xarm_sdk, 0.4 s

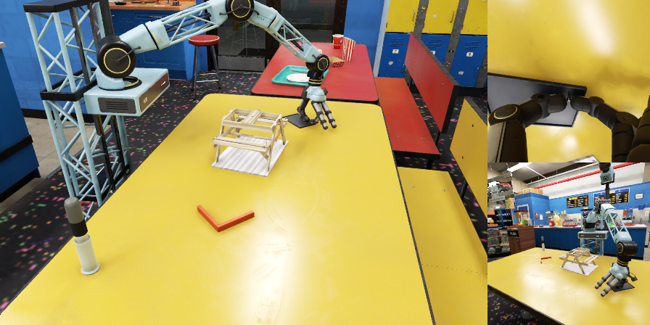R 801 361 9, -6 -16 -98, 72 -69 7, 4, tips 0 -15 158, 30 125 157, 0 13 160, -30 124 157. Base. Camera 729 -1325 729, -13 86 -49, 99 14 -1
arm.set_servo_cartesian([801.1, 361.1, 8.6, 176.0, 9.2, 45.4])
arm.set_gripper_position(24)
arm.move_thumb(0.0, -15.0, 158.0)
arm.move_index(30.3, 124.6, 157.1)
arm.move_middle(0.0, 12.6, 160.1)
arm.move_ring(-30.3, 124.5, 156.8)
base.move(0.0, 0.0, 0.0)

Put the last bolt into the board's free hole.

arm.set_servo_cartesian([801.6, 360.5, 8.0, 176.0, 9.2, 45.4])
arm.set_gripper_position(0)
arm.move_thumb(0.0, -11.5, 157.5)
arm.move_index(30.3, 124.7, 157.4)
arm.move_middle(0.0, 8.3, 160.2)
arm.move_ring(-30.3, 124.5, 157.3)
base.move(0.0, 0.1, 0.0)
